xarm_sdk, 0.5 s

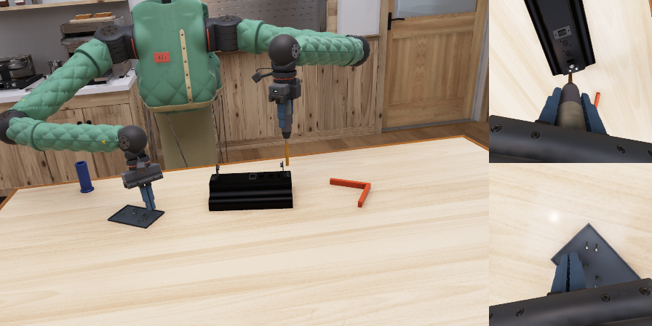R 773 -91 40, 23 12 -97, 46 -89 0, 2. L 753 343 253, 0 -1 -100, -76 65 0, 31. Base. Camera 1909 113 635, -92 8 -39, 12 99 -8
right.set_servo_cartesian([773.3, -90.8, 39.9, 180.0, -15.1, 27.4])
right.set_gripper_position(13)
left.set_servo_cartesian([752.6, 343.1, 253.1, -179.7, -0.5, -130.4])
left.set_gripper_position(238)
base.move(0.0, 0.0, 0.0)

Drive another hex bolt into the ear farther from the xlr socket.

right.set_servo_cartesian([771.5, -101.0, 41.1, 188.0, -11.3, 12.1])
right.set_gripper_position(0)
left.set_servo_cartesian([751.5, 339.2, 279.8, -179.4, -0.5, -130.6])
left.set_gripper_position(161)
